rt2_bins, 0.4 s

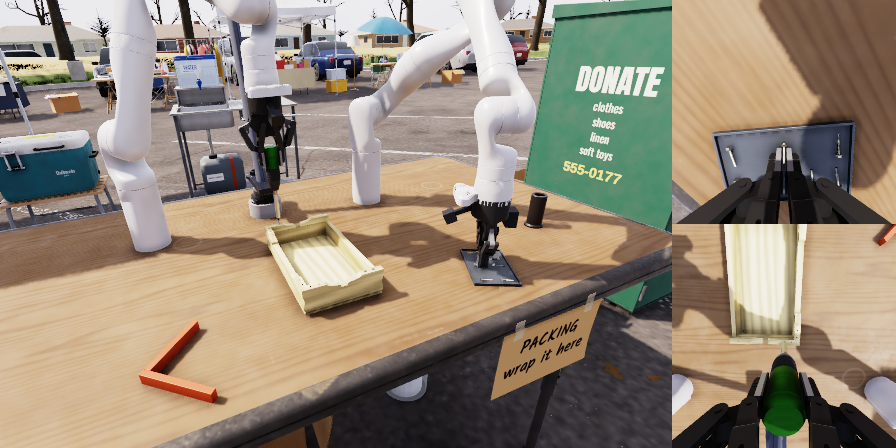R 234 -19 240, 1 1 -100, 1 -100 -1, 33. L 554 359 28, 1 0 -100, -82 57 0, 2. Camera 1073 -218 460, -83 35 -43, 41 91 -4

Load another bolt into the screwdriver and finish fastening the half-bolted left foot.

0 128 127 118 128 128 128 254 125 127 147 122 129 131 255
